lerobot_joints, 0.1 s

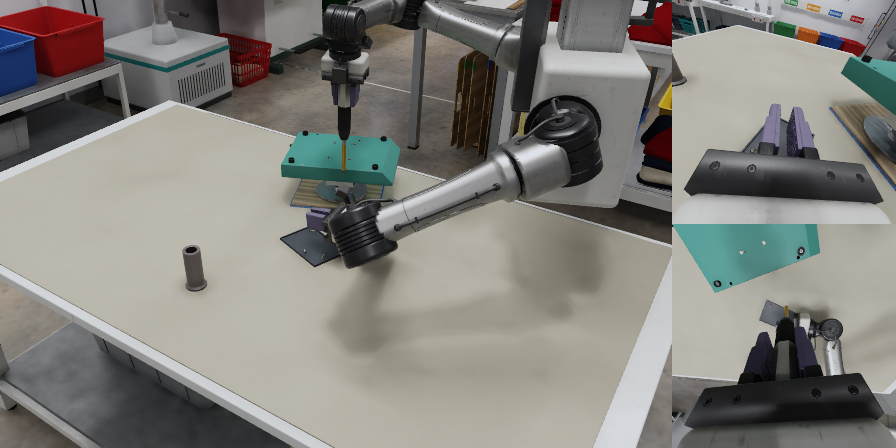R joints 103 27 -88 103 102 -101 -6, 480 -85 348, 0 -11 -99, -99 11 -1, 28. L joints 70 22 -119 104 -33 -78 -61, 537 19 85, 95 -29 -8, -29 -96 0, 12. Torso joints 310. Base. Camera 228 1299 899, 17 -83 -53, -98 -19 -1
{"right_j1.pos": 102.9, "right_j2.pos": 26.7, "right_j3.pos": -88.2, "right_j4.pos": 103.2, "right_j5.pos": 101.8, "right_j6.pos": -100.9, "right_j7.pos": -6.4, "right_grip.pos": 30, "left_j1.pos": 69.5, "left_j2.pos": 21.7, "left_j3.pos": -119.3, "left_j4.pos": 103.7, "left_j5.pos": -32.8, "left_j6.pos": -77.7, "left_j7.pos": -61.3, "left_grip.pos": 13, "t1.pos": 310.0, "forward.pos": 0.0, "left.pos": 0.0, "turn_left.pos": 0.0}

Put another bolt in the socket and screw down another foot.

{"right_j1.pos": 103.1, "right_j2.pos": 33.7, "right_j3.pos": -87.9, "right_j4.pos": 111.8, "right_j5.pos": 102.1, "right_j6.pos": -100.7, "right_j7.pos": -13.4, "right_grip.pos": 0, "left_j1.pos": 69.6, "left_j2.pos": 21.3, "left_j3.pos": -116.3, "left_j4.pos": 105.2, "left_j5.pos": -23.0, "left_j6.pos": -77.9, "left_j7.pos": -63.5, "left_grip.pos": 13, "t1.pos": 312.2, "forward.pos": 0.0, "left.pos": 0.0, "turn_left.pos": 0.0}
